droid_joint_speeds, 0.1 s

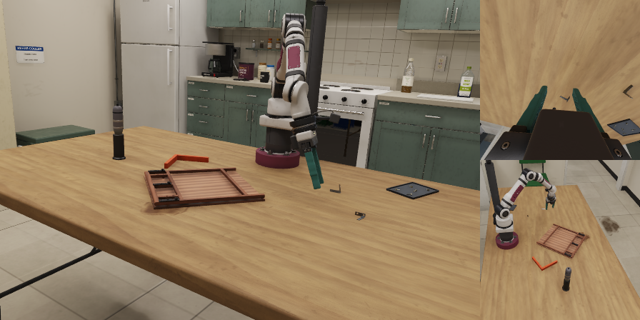R joints -31 42 92 19 45 72, 382 314 88, -1 35 -93, -97 -24 -8, 52. Camera 1334 661 406, -82 -51 -26, -54 84 5

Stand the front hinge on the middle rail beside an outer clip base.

[-0.35, 0.13, 0.15, 0.94, -0.41, 0.09, 0.34]
